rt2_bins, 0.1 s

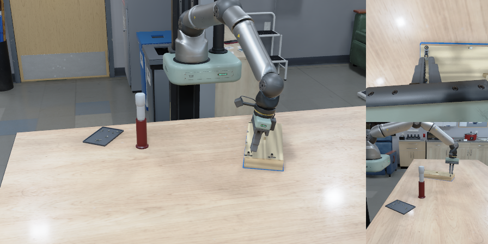R 690 78 74, -7 -17 -98, -97 25 2, 6. Base. Camera 2040 -420 771, -90 17 -39, 19 98 0

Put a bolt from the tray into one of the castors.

0 128 128 125 128 128 128 255 128 128 128
